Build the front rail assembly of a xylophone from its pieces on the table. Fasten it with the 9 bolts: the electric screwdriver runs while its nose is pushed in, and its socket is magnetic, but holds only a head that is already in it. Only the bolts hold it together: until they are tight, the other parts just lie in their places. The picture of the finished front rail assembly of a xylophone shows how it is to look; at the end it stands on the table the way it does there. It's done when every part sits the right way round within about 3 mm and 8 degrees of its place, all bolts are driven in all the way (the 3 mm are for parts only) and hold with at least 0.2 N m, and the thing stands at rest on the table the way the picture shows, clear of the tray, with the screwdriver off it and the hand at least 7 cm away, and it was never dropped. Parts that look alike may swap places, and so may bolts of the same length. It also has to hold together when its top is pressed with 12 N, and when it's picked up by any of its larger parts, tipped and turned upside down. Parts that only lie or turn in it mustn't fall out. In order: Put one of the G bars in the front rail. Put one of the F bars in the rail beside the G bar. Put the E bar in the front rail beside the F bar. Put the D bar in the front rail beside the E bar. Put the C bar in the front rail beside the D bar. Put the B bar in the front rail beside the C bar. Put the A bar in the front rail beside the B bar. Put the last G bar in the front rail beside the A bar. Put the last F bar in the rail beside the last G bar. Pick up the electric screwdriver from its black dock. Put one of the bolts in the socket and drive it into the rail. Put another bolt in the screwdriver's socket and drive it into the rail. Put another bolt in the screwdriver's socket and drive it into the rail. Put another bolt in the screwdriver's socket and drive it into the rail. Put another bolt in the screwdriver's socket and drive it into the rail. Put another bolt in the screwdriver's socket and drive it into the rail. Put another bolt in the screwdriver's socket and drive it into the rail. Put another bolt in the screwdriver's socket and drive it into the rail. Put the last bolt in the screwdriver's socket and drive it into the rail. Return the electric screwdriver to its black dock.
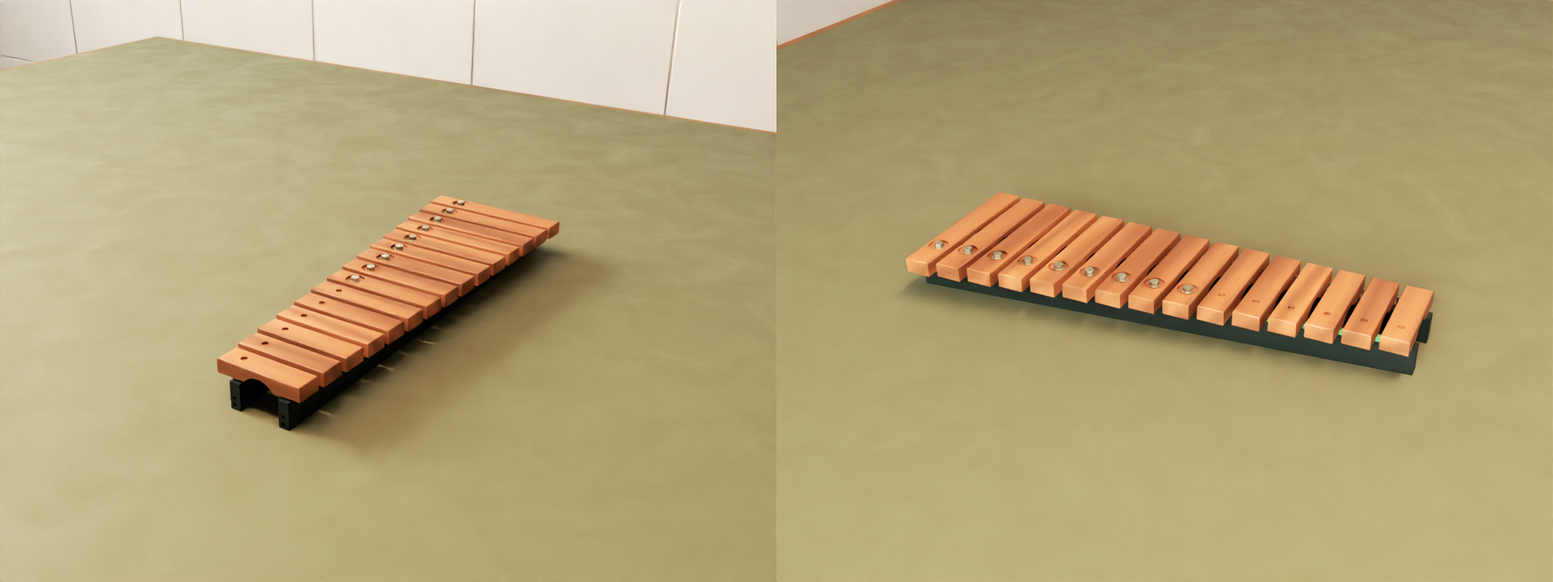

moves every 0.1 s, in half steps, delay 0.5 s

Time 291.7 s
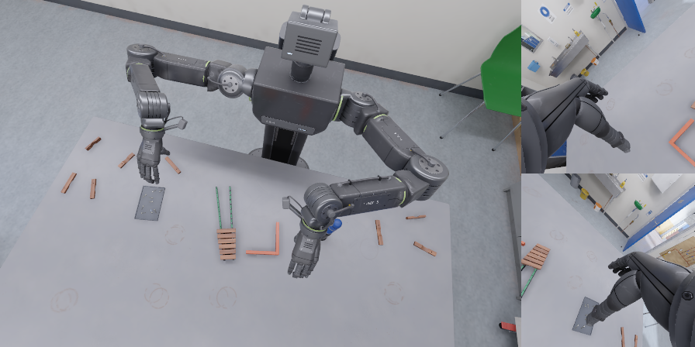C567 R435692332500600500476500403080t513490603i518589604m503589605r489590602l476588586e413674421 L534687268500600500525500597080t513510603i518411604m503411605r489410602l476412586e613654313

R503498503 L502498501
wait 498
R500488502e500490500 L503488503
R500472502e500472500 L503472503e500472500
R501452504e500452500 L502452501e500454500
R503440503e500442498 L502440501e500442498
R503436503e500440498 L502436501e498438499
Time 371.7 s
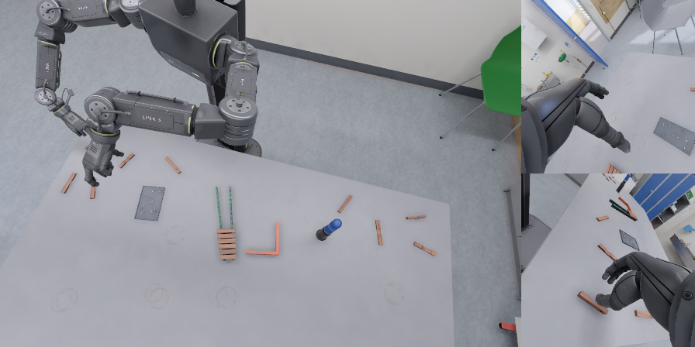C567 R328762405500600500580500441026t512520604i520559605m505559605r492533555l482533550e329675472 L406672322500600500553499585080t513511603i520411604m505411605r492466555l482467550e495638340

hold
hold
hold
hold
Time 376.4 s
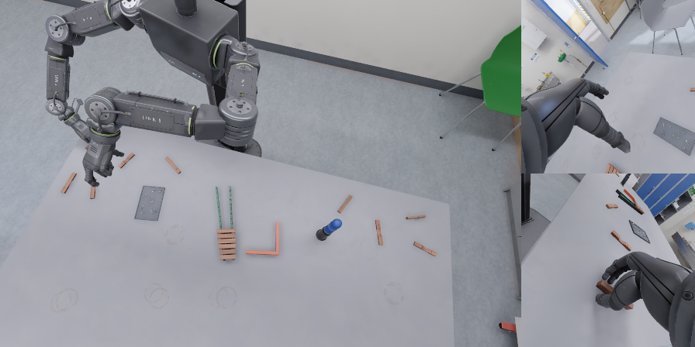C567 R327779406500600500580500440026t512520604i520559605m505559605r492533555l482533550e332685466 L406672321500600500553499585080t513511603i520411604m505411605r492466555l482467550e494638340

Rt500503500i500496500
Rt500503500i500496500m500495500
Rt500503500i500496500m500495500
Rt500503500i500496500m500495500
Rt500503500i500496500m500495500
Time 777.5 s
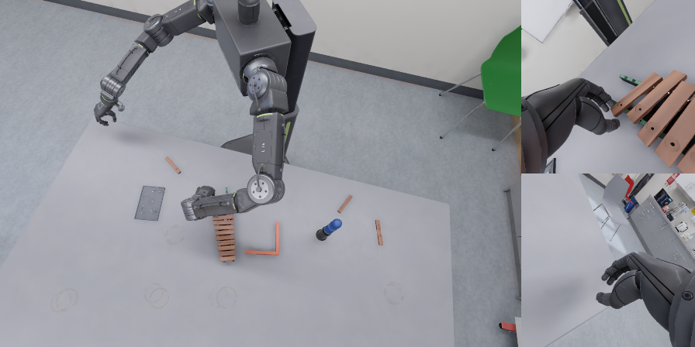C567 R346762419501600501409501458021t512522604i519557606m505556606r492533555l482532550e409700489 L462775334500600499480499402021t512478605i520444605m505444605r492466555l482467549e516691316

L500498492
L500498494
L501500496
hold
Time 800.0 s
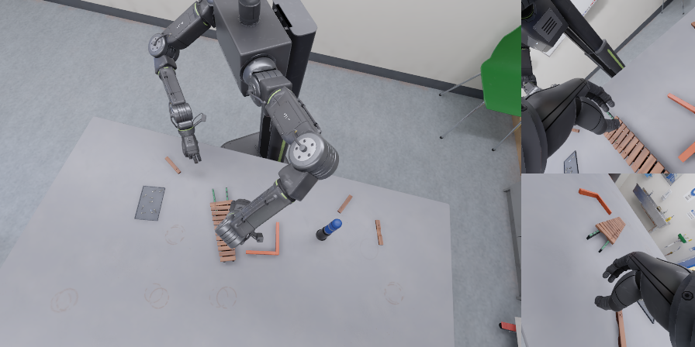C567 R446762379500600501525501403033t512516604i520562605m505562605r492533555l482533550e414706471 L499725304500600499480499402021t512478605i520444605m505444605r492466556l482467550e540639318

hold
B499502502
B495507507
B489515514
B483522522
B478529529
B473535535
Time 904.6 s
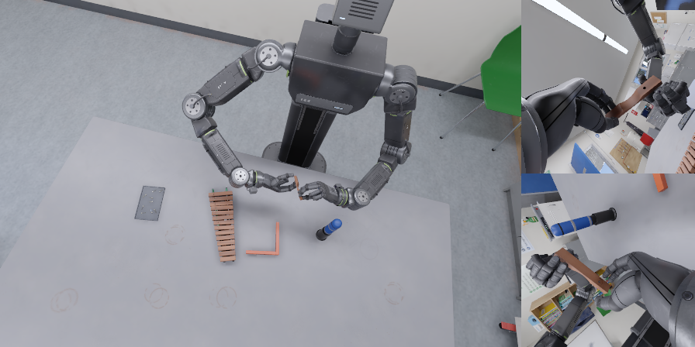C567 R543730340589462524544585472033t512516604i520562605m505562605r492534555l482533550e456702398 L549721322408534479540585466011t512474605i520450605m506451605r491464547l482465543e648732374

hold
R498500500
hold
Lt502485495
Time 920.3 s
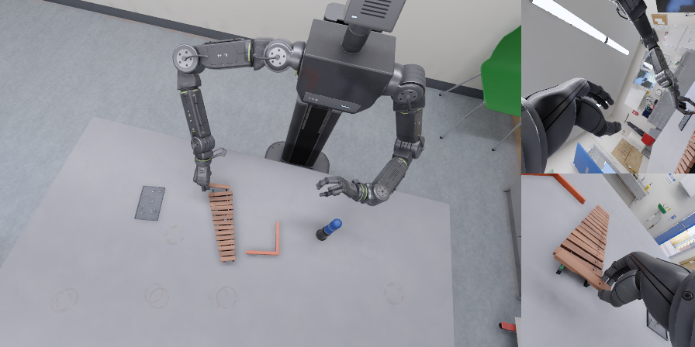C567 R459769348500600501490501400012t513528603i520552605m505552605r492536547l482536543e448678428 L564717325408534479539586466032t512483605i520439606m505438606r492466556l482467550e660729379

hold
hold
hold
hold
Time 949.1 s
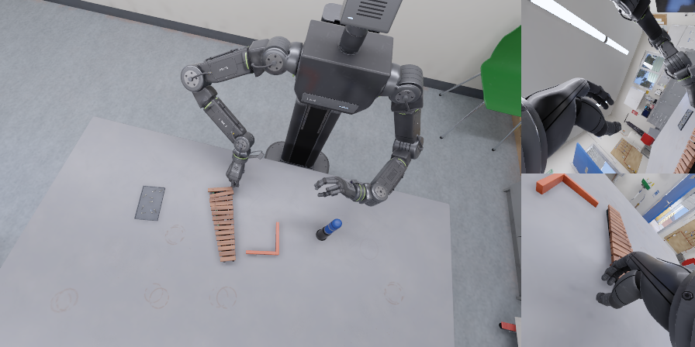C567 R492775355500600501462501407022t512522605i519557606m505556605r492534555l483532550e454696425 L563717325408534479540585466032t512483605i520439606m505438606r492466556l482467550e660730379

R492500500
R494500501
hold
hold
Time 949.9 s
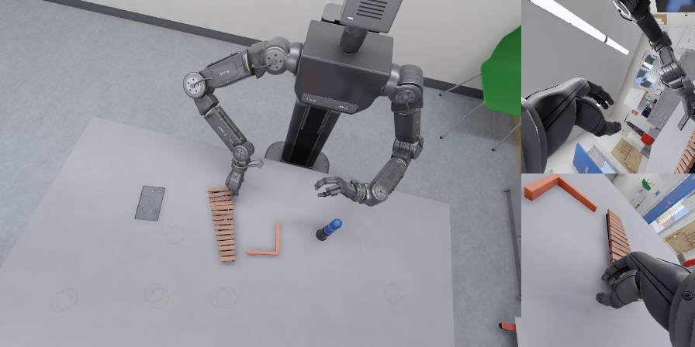C567 R490775346500600501462501407022t512522605i519557606m505556605r492534555l483532550e455699420 L563717325408534479540585466032t512483605i520439606m505438606r492466556l482467550e660730379

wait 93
Lt500503500i500496501m500499500r500500501
Lt500511501i500487502m500492501r500501511l500502504
Lt500521500i499478500m499482501r499494531l500500522
Lt501524498i498478498m498478500r498463545l497479539
Lt501518498i498485497m498481499r498448536l493450533
Lm499488498r499454517l494449517
Lt500504499r500473501l496463498
Lr500488498l500485495
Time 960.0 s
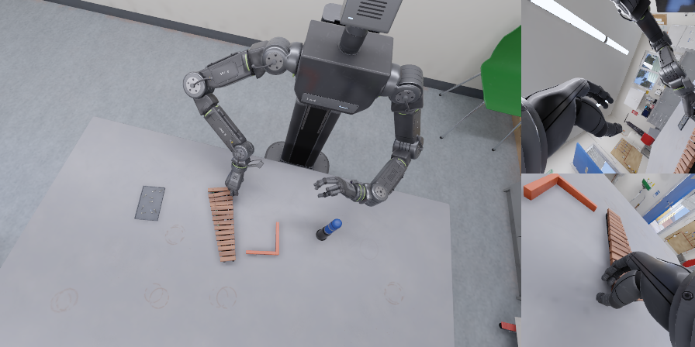C567 R490775346500600501462501407022t512522605i519557606m505556605r492534555l483532550e455699420 L563717325408534479540585466044t512489606i520430607m505434607r492468562l482468552e660730379

Li500499500l500494497
Ll500497498
hold
hold
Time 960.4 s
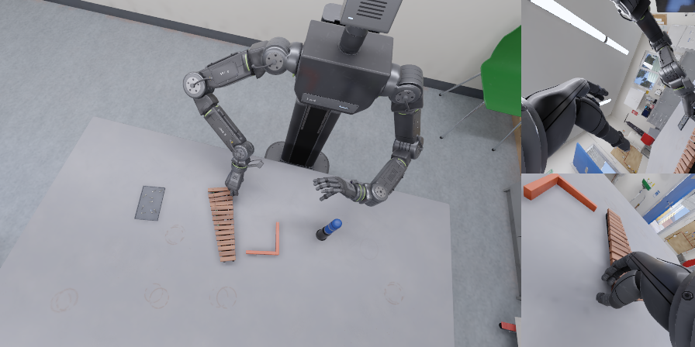C567 R490775346500600501462501407022t512522605i519557606m505556605r492534555l483532550e455699420 L563717325408534479540585466080t513510604i518412605m503412606r490419604l476422590e660730379

hold
hold
hold
hold
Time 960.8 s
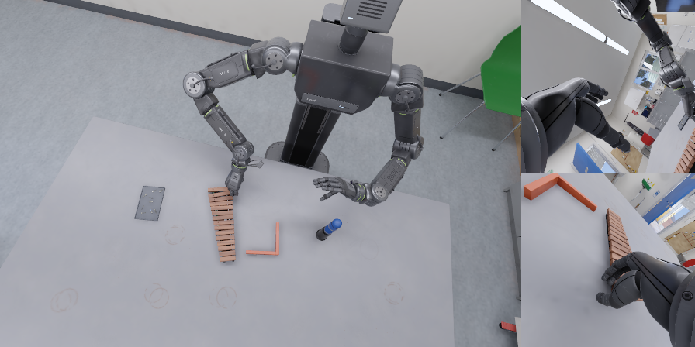C567 R490775346500600501462501407022t512522605i519557606m505556605r492534555l483532550e455699420 L563717325408534479540585466080t513510603i518412605m503410605r489411602l476413586e660730379

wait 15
R502496501 L502502501498498499500
R507488502 L507510496487494491500
R509474504 L515518492477488483500t500499500m500501500
R509454504 L520524489469484477500
R507442502 L522528490465482476500i500501500r500501500l500498499
R504442501 L522530490465482476500i500499500
R502452501 L520530491465482476500i500499500
R502470501 L520532489464480474500i500498499
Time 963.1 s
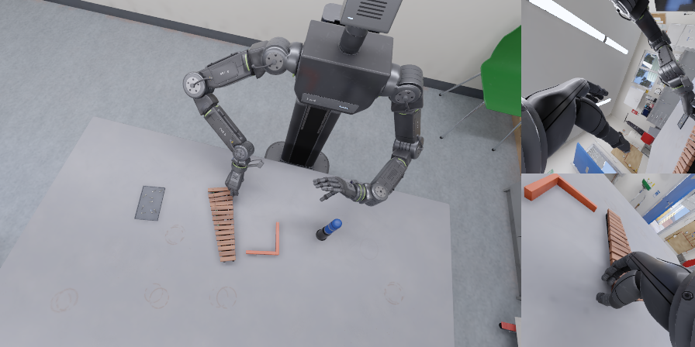C567 R490774346500600501462501407022t512522605i519557606m505556605r492534555l483532550e455699421 L563718324409535477541584465080t513511603i518412605m503410605r489410602l477415587e661729379

L520532489464480474500m500501500
L522532488464482474500e529478509
L522532490464482474500t500499501r500501500l500501500
L522532490464482474500
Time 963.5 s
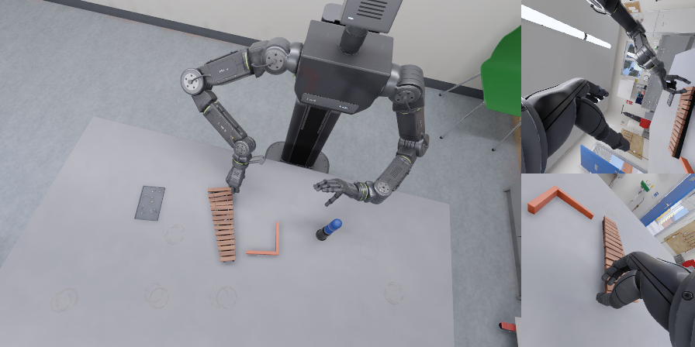C567 R492767346500600501462501407022t512522605i519557606m505556605r492534555l483532550e453695421 L566722322416541463554572456080t513509603i518414605m503411605r489411602l477414587e666727380

L520532491465482476500i500501501m500501500
L520532491465482476500
L520532491465480476500l500500501
R500498502 L520532491464480474500
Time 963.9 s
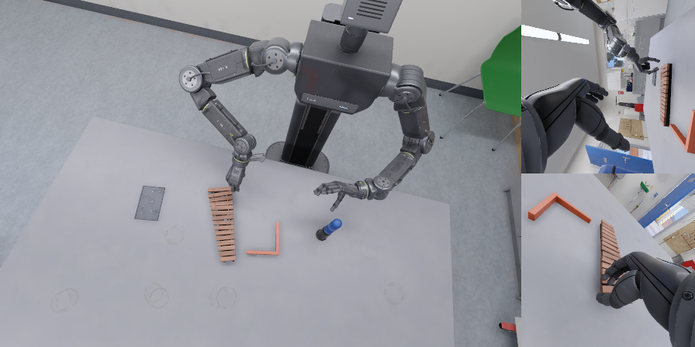C567 R492762346500600501462501407022t512522605i519557606m505556605r492534555l483532550e452694421 L571729319430543443571550450080t513510603i518413604m503412605r489411602l477413586e670725383

L522532488464480474500t500499500m500501500r500501500
L520532489466482474500
L520532489466482474500i500501500
L520532489464480474500
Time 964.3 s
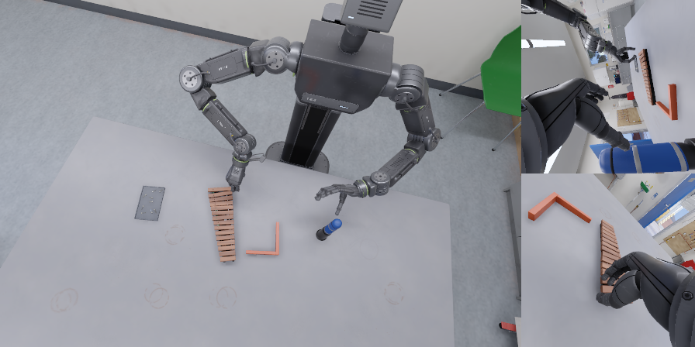C567 R492762346500600501462501407022t512522605i519557606m505556605r492534555l483532550e453693421 L574734317443539428582527450080t513509604i518413605m503413605r490412602l477414586e673722384

L522532488464480474500
L520534489465480476500
L518532489469482477500
L513524495480488485500
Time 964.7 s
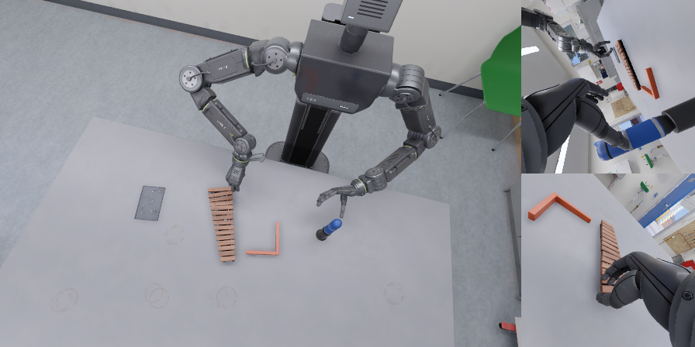C567 R492762346500600501462501407022t512522605i519557606m505556605r492534555l483532550e453693421 L578740314457530415590504457080t513508604i518413605m503413605r490413602l477414587e674722388

hold
hold
hold
hold
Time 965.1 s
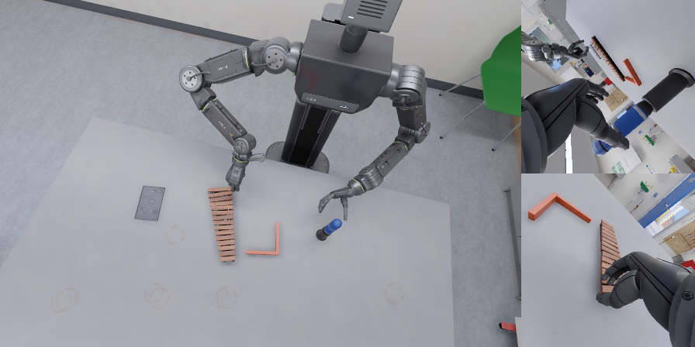C567 R492762346500600501462501407022t512522605i519557606m505556605r492534555l483532550e453693421 L582745311471517406593482468080t513507604i518415605m503414605r490413602l477414587e668727397

hold
hold
hold
hold
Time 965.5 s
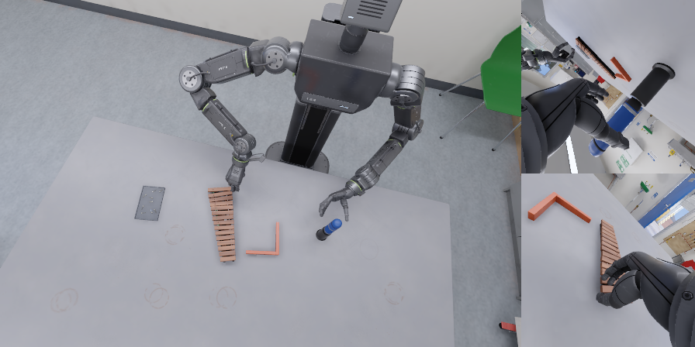C567 R492762346500600501462501407022t512522605i519557606m505556605r492534555l483532550e453693421 L584748310477510403593473475080t513507604i518414605m503414605r490413602l477414587e665729401

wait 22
L499500490
L495502472
L490506453498500499500e481512457
L484508438
L483508432
L483506434t500499501i500501500m500501500l500499499
L488506443t500496501i500502500r500503500l500503501
L492504453t500490502i500505501m500502500r500507500l500505503
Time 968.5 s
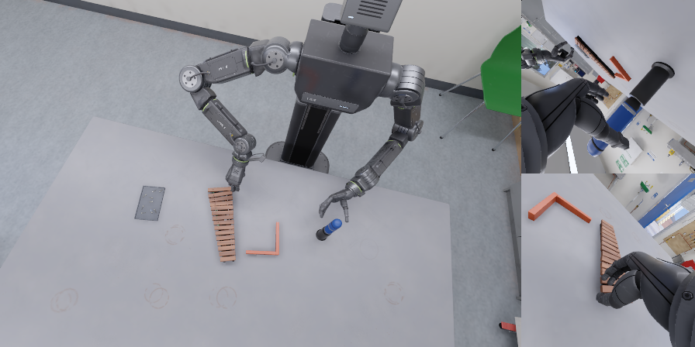C567 R492762346500600501462501407022t512522605i519557606m505556605r492534555l483532550e453693421 L583748309477510403593473475080t513507604i518414605m503414605r490413602l477414587e664729399

L494504462t500481502i500508502m500505501
L494502470t501471500i500514502m500508501
L497502480t502468497i499516501m500509500r500502500l500502501
L499498488i500513500m500507500
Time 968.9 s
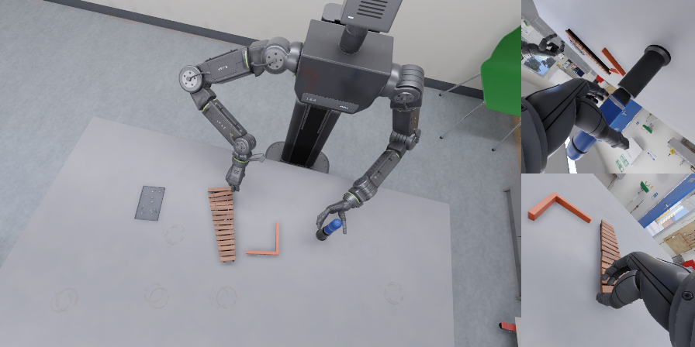C567 R492762346500600501462501407022t512522605i519557606m505556605r492534555l483532550e453693421 L580750297477509403593473476080t513507604i518415605m503414605r490413602l477414587e660731389

L501500496t499514499i500499498m500506499r500507500l500506502
Li501487498m500500499r500501500l500499500
Lt498502501m500505500r500505500l500503501
Lt500498499m500505500r500505500l500506501
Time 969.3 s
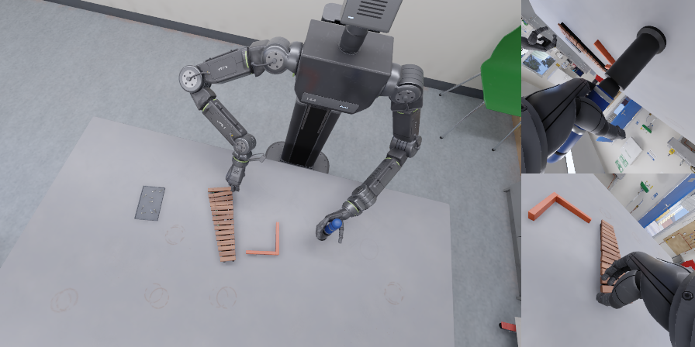C567 R492762346500600501462501407022t512522605i519557606m505556605r492534555l483532550e453693421 L579751290477509403593473476057t513490606i518423607m504419606r490420602l477419589e659730381

Lt500497499r500505500l500509501
Lt500498499m500505500r500505500l500507501
Lt500498500m500505500r500505500l500505500
Lt500498500m500505500r500505500l500506500
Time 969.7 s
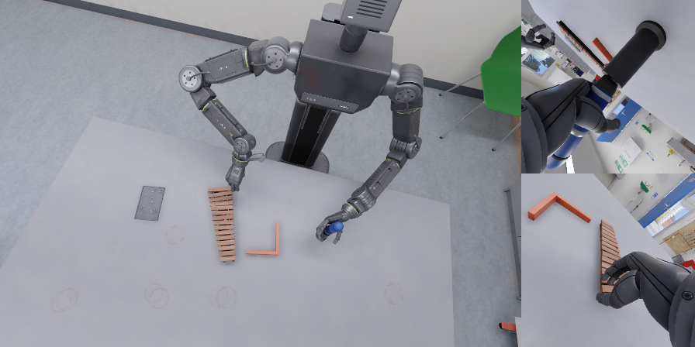C567 R492762346500600501462501407022t512522605i519557606m505556605r492534555l483532550e453693421 L578751288477509403593473476036t514478605i517431606m504426605r490424602l477422591e659730380

Lt500498500m500505500r500505500
Lt500498500m500505500r500505500l500505500
Lm500505500r500505500l500505500
Lt500498500m500505500r500505500l500505500
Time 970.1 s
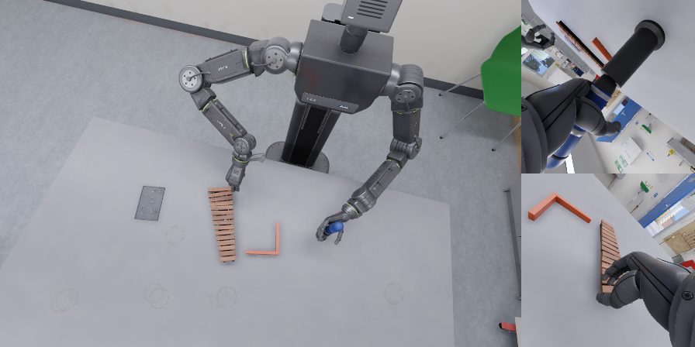C567 R492762346500600501462501407022t512522605i519557606m505556605r492534555l483532550e453693421 L578751288477509403593473475044t513482604i518420605m504431605r490429602l477430592e659730379

Lt500498500m500505500r500505500l500505500
Lt500497500m500505500r500505500l500505500
Lm500505500r500505500l500505500
Lt500497500m500505500r500505500l500505500
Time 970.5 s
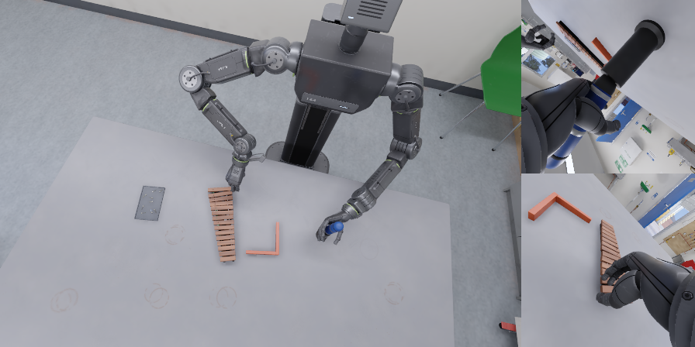C567 R492762346500600501462501407022t512522605i519557606m505556605r492534555l483532550e453693421 L578751288477509403593473475039t513480604i518420605m504437605r490434602l477435592e659730379

Lm500505500r500505500l500505500
Lt500497500m500505500r500505500l500505500
Lt500497500m500505500r500505500l501505500
Lt500497500m500505500r500505500l501505500
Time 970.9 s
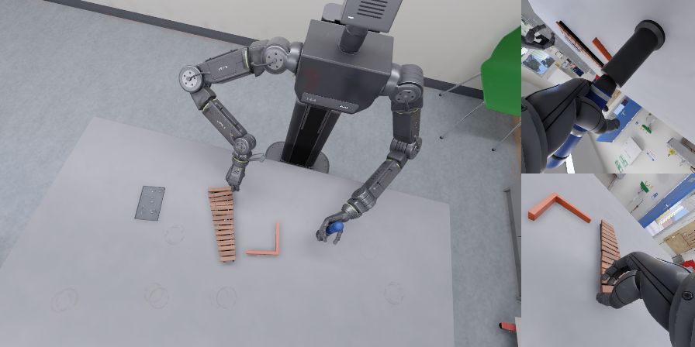C567 R492762346500600501462501407022t512522605i519557606m505556605r492534555l483532550e453693421 L578751288477509403593473475033t513477604i518420605m504443605r490440602l477441592e659730379

Lt500497500m500505500r500505500l500505500
Lt500497500m500505500r500505500l500505500
Lt500496500m500504500r500505500
Lt500496500r500505500
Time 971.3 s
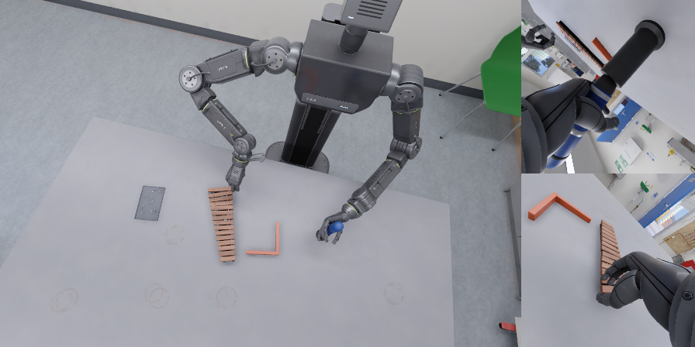C567 R492762346500600501462501407022t512522605i519557606m505556605r492534555l483532550e453693421 L578751288477509403593473475027t513474604i518420605m504450605r490447602l476448592e659730379

Lt500496500
Lt500496500
Lt500496500
Lt500496498i500504500m500502499r500488500l500489500
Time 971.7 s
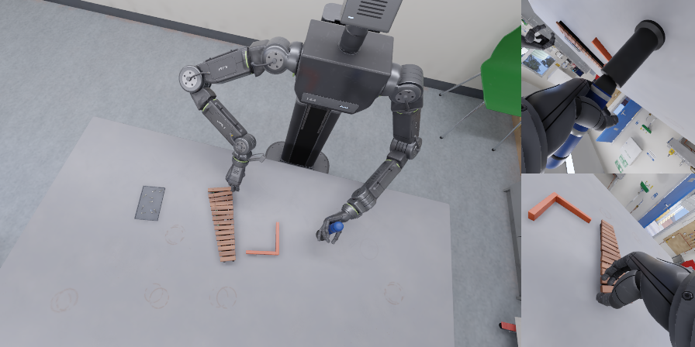C567 R492762346500600501462501407022t512522605i519557606m505556605r492534555l483532550e453693421 L578751288477509403593473475020t513471604i518420605m504455605r490453602l477454592e659730379

Lt501485493i499511501m500506497l500488500
Lt503475486i499518500m500509495
Lt503474485i499517500m501509495
Lt502483490i500513499m501507497r500499500l500499500
